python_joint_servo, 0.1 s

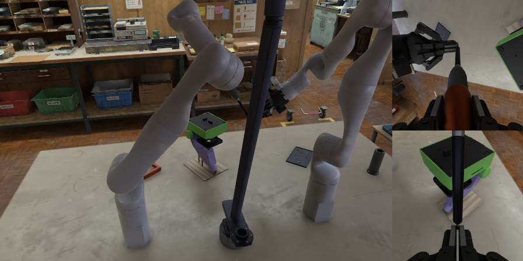R joints -58 13 -49 127 -49 55 122, 367 -176 269, 13 73 -67, 98 -18 0, 2. L joints -83 -41 -67 89 -73 96 -170, 384 -57 428, 22 -53 -82, 16 85 -50, 34. Camera -644 199 813, 86 -11 -50, -14 -99 -3
right.servo_j([-1.009, 0.228, -0.863, 2.220, -0.852, 0.956, 2.128])
right.gripper.move(0.002)
left.servo_j([-1.450, -0.711, -1.164, 1.559, -1.267, 1.680, -2.973])
left.gripper.move(0.034)

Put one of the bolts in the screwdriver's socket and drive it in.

right.servo_j([-1.012, 0.229, -0.865, 2.219, -0.857, 0.961, 2.132])
right.gripper.move(0.000)
left.servo_j([-1.443, -0.722, -1.169, 1.574, -1.276, 1.669, -2.970])
left.gripper.move(0.000)
